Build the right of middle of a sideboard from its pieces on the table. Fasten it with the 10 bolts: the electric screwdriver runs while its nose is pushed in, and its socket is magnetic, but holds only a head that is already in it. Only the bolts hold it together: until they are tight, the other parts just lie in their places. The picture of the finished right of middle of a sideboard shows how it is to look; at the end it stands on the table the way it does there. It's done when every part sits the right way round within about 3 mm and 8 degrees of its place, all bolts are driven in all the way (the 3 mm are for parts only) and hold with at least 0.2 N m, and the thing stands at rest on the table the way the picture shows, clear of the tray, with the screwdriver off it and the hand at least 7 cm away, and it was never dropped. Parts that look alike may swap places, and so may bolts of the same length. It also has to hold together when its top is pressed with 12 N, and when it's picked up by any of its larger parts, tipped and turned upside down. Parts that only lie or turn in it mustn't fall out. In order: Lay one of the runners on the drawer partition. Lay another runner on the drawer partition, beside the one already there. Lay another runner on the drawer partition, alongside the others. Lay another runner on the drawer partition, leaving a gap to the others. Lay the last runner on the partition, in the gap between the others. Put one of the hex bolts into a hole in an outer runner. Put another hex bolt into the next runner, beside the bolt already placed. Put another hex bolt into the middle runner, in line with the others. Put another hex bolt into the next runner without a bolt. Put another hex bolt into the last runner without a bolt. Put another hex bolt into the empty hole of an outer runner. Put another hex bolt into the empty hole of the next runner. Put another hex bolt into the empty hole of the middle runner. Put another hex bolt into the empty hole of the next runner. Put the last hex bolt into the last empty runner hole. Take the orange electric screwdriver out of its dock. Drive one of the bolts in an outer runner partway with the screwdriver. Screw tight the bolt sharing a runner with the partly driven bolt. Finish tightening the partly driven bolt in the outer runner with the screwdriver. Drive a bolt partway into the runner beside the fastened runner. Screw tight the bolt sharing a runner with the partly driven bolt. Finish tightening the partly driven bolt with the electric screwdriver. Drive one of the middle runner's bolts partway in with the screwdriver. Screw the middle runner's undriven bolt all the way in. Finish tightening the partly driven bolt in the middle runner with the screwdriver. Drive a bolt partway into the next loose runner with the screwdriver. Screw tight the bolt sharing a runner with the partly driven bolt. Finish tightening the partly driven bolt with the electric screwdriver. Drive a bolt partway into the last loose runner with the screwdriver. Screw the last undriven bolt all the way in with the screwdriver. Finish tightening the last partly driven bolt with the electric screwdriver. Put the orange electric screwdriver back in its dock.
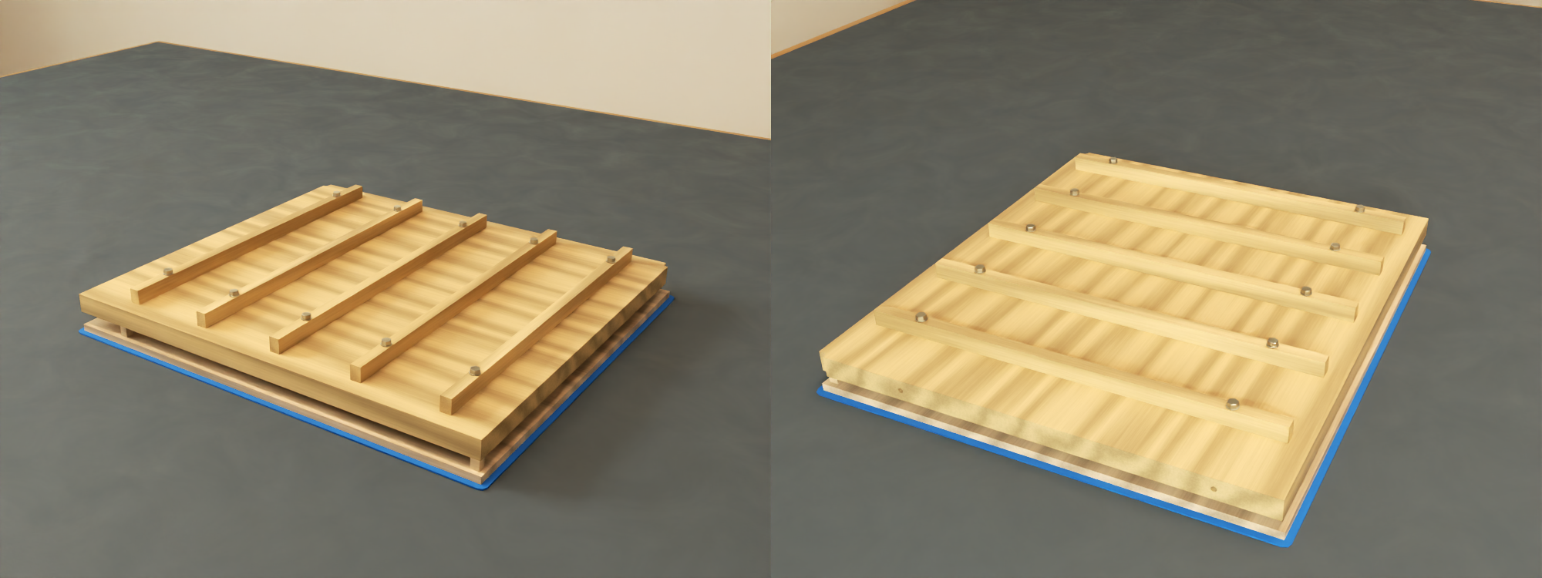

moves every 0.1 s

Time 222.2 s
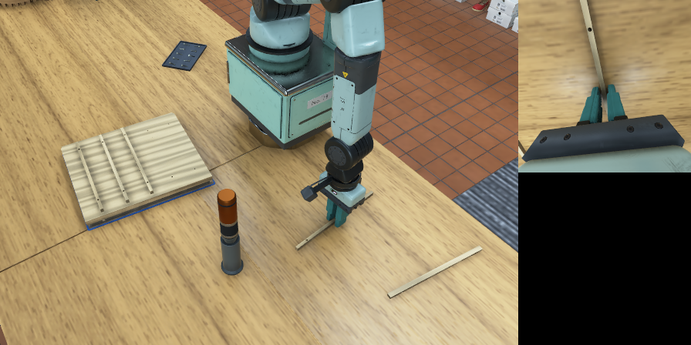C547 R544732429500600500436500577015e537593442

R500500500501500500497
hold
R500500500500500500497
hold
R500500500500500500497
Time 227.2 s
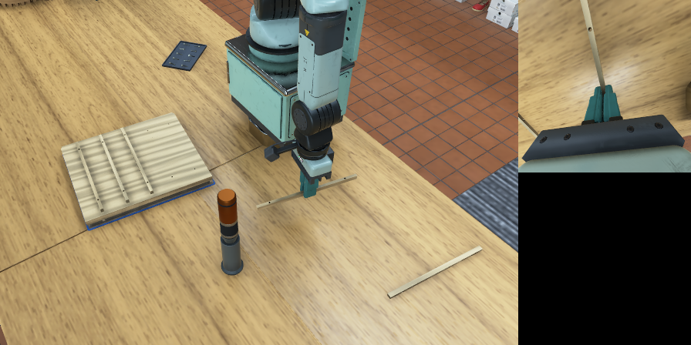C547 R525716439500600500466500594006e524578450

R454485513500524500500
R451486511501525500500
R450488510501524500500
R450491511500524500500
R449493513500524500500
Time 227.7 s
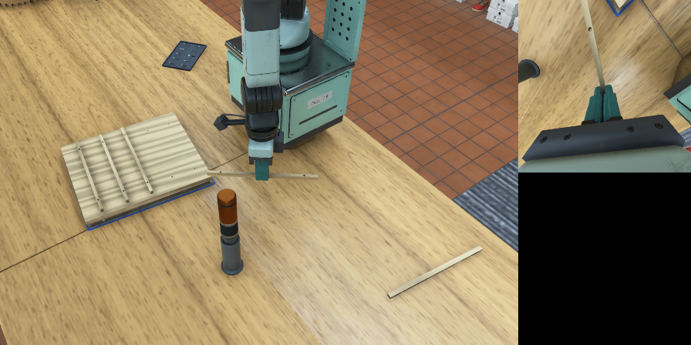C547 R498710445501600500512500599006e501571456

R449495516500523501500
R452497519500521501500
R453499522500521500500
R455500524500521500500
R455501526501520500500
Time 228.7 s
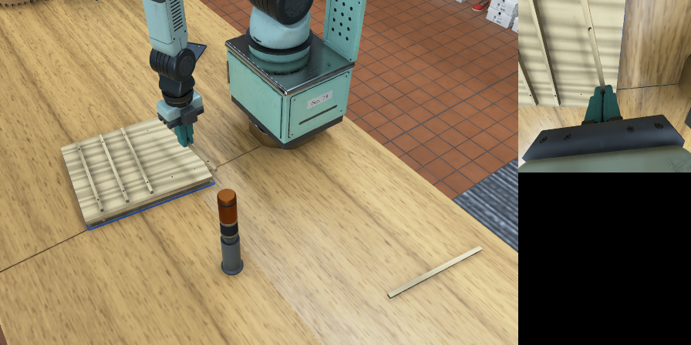C547 R454712476501600500580499560006e461571479

R485507533500516500500
R489507527500513500500
R492507518501509500500
R495507509501505501500
R498505503
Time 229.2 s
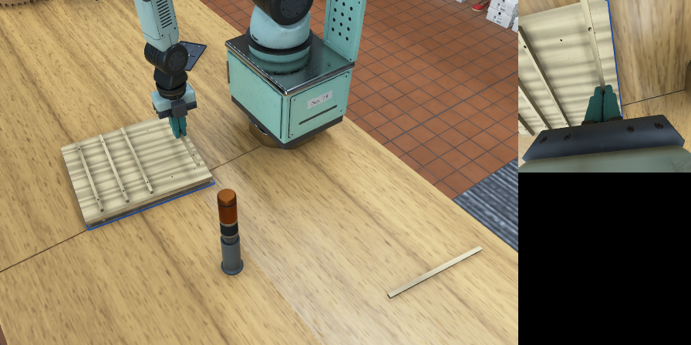C547 R449716486501600500589500545006e453575486

R500503500
R499502500500500500500
hold
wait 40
R500501500
R500509500
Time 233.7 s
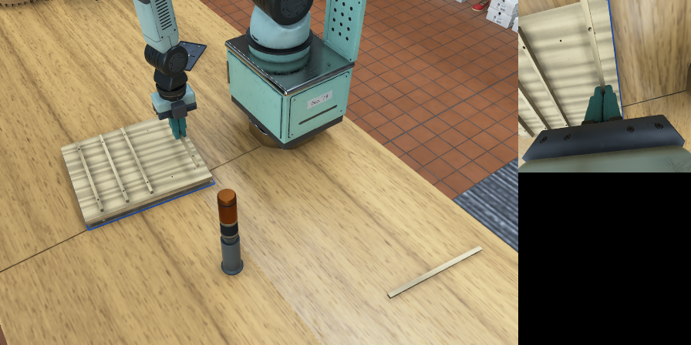C547 R449716486500600500589500545006e452576485

R500517500
R500519500
R500515499
R501509500
R501505501
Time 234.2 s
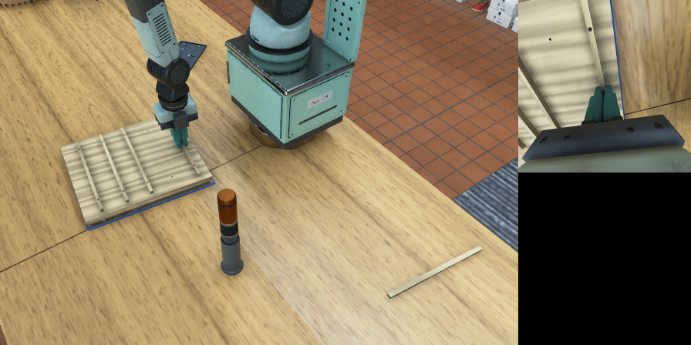C547 R449724486501600500589500545006e448584480

R500502501
R500502500
hold
R500501500
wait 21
R500500500
R499498500
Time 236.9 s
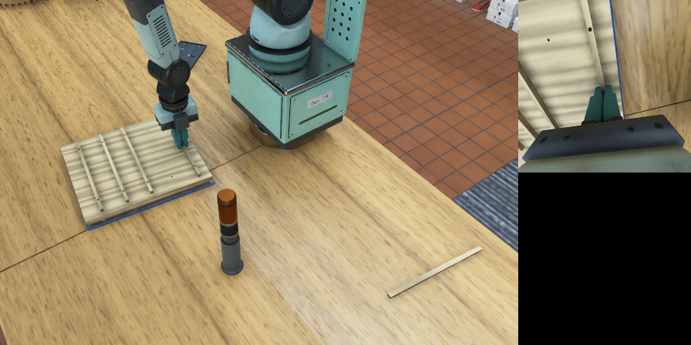C547 R449725486500600500589500545006e447585480

hold
hold
hold
R500501500
R500502500
R500502500
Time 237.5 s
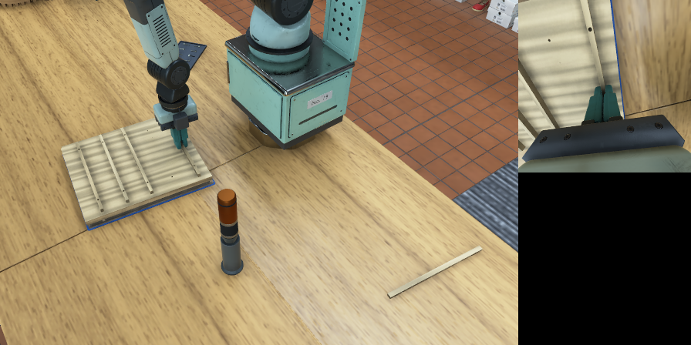C547 R449725486500600500589500545006e447585480

hold
hold
hold
hold
hold
hold
R500501500
hold
hold
hold
hold
hold
hold
hold
hold
hold
hold
hold
hold
hold
hold
hold
R500501500500500500508
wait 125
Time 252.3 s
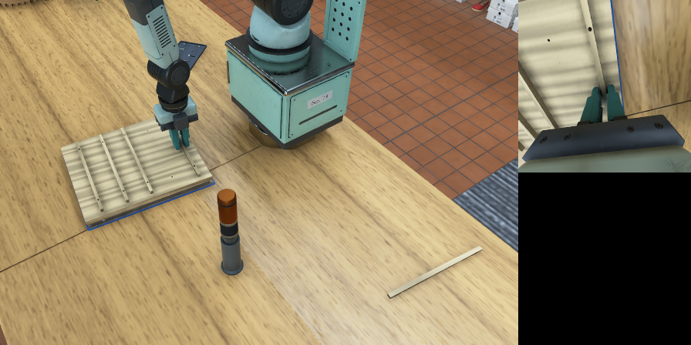C547 R449725486500600500589500545014e447585480

R500497499
R502488496500499500500
R507482490500497500500
R516484478500493500500
R524490466500489500510
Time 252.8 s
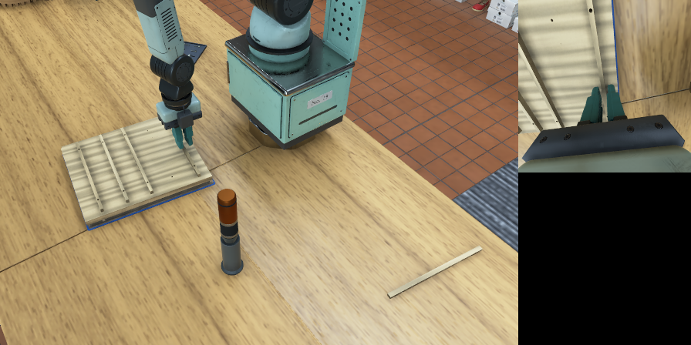C547 R453719479500600500586500552014e454579478

R529493459500486500500
R531494458500485499500
R534493459500485499500
R537493461500485500500
R539495466500485500500
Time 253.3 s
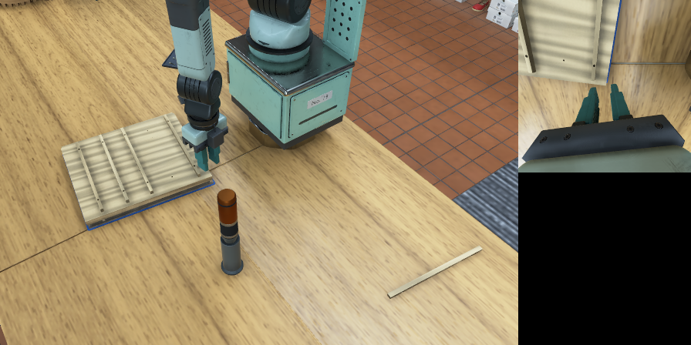C547 R471715458500600500568499573024e473575463

R542496469500485500500
R545496471499485500500
R547497471499484500500
R544498472500485500500
R544499472500485499500
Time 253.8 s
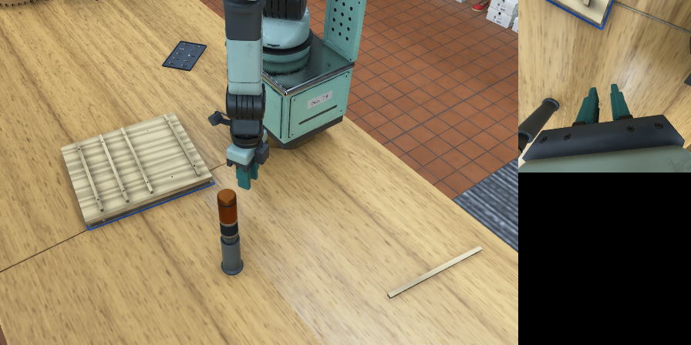C547 R495714442500600500545500589024e496574454

R545500471500484499500
R546501469500484500500
R546501468500485500500
R546502468500485500500e533508493
R545503468500484500500
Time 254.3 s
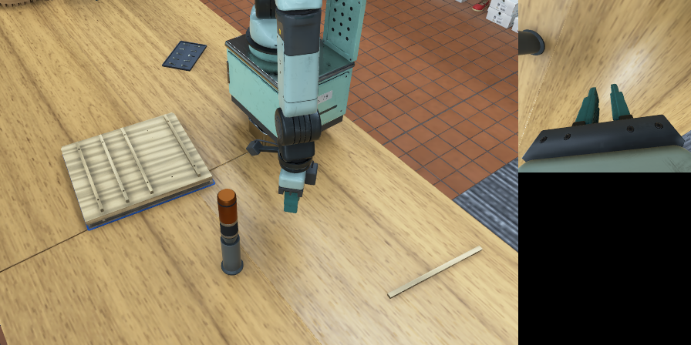C547 R520714425500600501517499599024e514577449

R543503467500484500500
R541503466500485499500
R540504465499485499500
R542505465499485500500
R542506466500485500500e521522489
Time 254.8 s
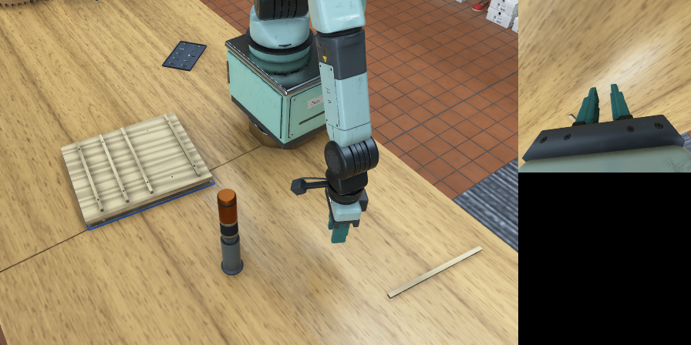C547 R542717406500600501488499599024e525586444

R541507466500484500500
R538508466499485500500
R539509466499485500500
R538509468500486500500
R534508472500488499500
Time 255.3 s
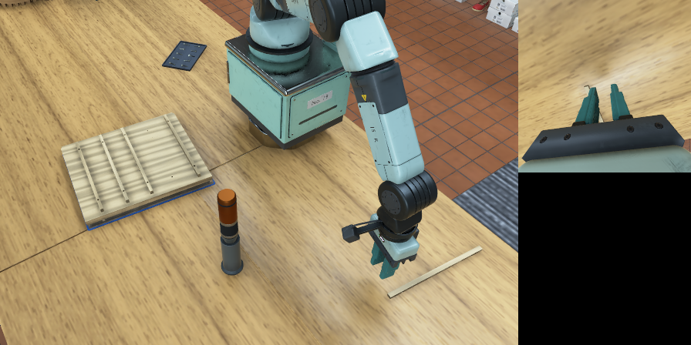C547 R563721388500600501461499592024e535602437

R526508477499490499500
R517510484499493500500
R509511491
R503509497
R501505499
